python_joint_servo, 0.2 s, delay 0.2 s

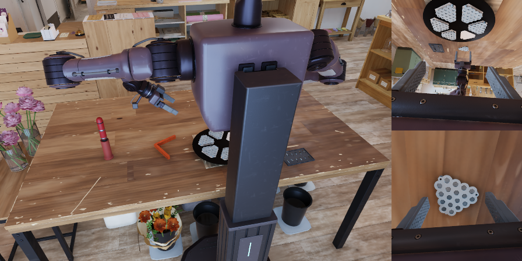R joints 45 48 -73 64 -59 -17 -6, 467 -363 799, 0 -1 -100, -97 -23 0, 92. L joints 66 77 -89 112 -43 29 37, 402 175 1044, 0 -77 -64, 100 0 -1, 100. Torso joints 873. Base. Camera -644 271 1644, 80 -15 -58, -19 -98 -1
right.servo_j([0.777, 0.844, -1.278, 1.121, -1.037, -0.303, -0.110])
right.gripper.move(0.092)
left.servo_j([1.153, 1.341, -1.553, 1.949, -0.743, 0.505, 0.650])
left.gripper.move(0.100)
torso.move(0.873)
base.move(0.000, 0.000, 0.000)

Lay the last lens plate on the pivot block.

right.servo_j([0.753, 0.806, -1.294, 1.061, -0.987, -0.295, -0.145])
